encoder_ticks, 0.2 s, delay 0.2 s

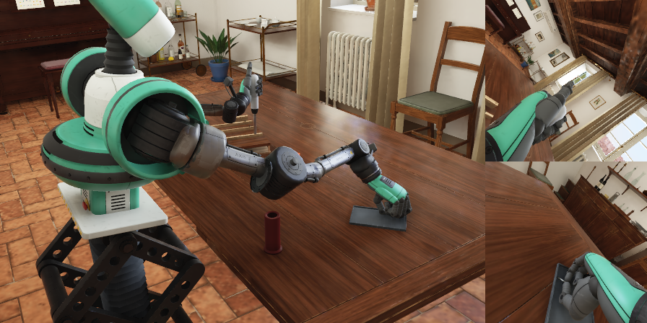R joints 64 10 -50 40 4 -79 88, 679 -249 -3, 3 -5 -100, 49 -87 6, 0, tips 18 39 104, 19 54 106, 7 43 69, -10 41 61, -21 40 56. L joints 48 52 -52 83 128 55 24, 693 400 264, 96 -18 23, -16 -98 -11, 0, tips 69 -94 79, 21 -34 76, 5 -28 65, -10 -27 61, -26 -30 67. Torso joints 235. Base. Camera -230 -1033 706, 44 79 -41, 86 -50 -4
2773,2164,1483,2506,2092,1148,3051,0,18,39,104,19,54,106,7,43,69,-10,41,61,-21,40,56,2589,2643,1453,2997,3507,2677,2321,0,69,-94,79,21,-34,76,5,-28,65,-10,-27,61,-26,-30,67,235,0,0,2048

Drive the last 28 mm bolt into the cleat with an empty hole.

2778,2156,1483,2486,2094,1156,3048,0,18,41,104,19,52,106,7,43,69,-10,41,62,-21,40,56,2585,2637,1450,2988,3497,2676,2332,0,64,-95,80,21,-34,70,5,-31,59,-11,-28,57,-27,-32,63,234,0,0,2048
